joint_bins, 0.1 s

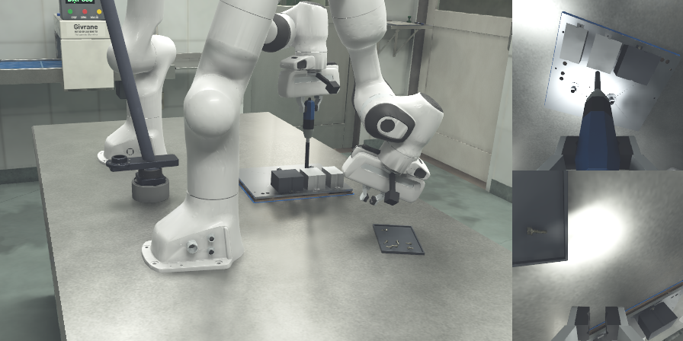R joints -22 18 19 140 16 42 -88, 474 -339 68, -30 30 -91, -89 25 37, 13. L joints 53 7 -8 126 6 44 -35, 447 -37 232, -1 -7 -100, -97 -24 2, 30. Camera -304 -1487 591, 36 88 -32, 93 -37 3

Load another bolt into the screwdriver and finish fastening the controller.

126 127 129 133 119 116 106 41 131 129 126 128 129 126 127 0
